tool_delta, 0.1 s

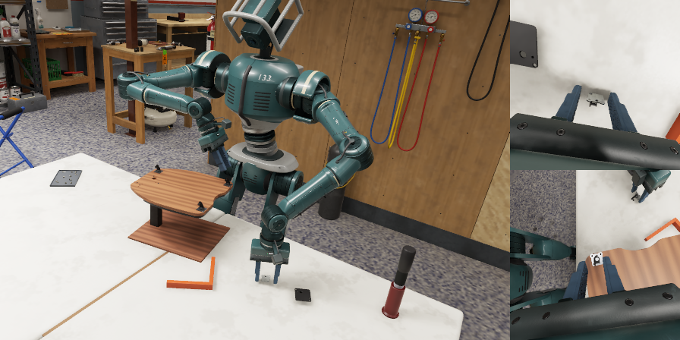R -48 557 1245, 47 87 -18, -37 1 -93, 26. L 111 788 970, 0 100 0, -100 0 7, 44. Base. Camera 808, 4 41 91, 100 -10 0

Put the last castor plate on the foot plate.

R500500500 L501501504500500500500
